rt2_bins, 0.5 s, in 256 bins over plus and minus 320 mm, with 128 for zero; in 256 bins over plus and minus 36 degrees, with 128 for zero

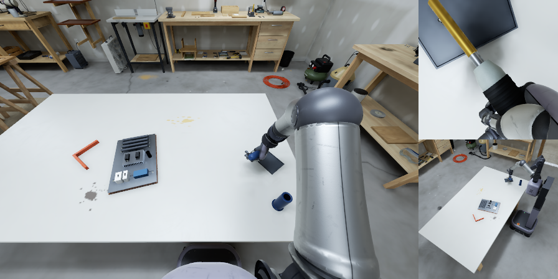R 517 -182 855, 39 70 -59, -60 -30 -75, 0, tips 14 55 98, 17 61 105, 4 32 102, -10 44 100. Base. Head 0 50. Camera 129 -2 1405, 65 0 -76, 0 -100 0

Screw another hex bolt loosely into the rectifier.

0 127 129 112 117 117 158 255 128 128 128 128 128 128 128 128 128 128 128 128 128 128 128 128 128
